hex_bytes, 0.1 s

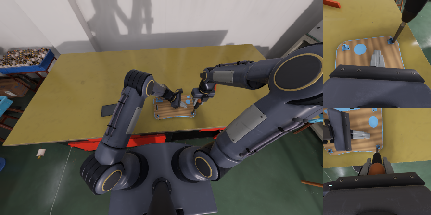R 224 560 365, 0 100 -2, 100 1 9, 34. L 177 692 424, 76 63 -13, -17 0 -99, 0. Base. Camera 718, 0 86 51, 100 0 0

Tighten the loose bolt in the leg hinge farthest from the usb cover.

7FB804805800800800C7F800800800800800800F60800800800
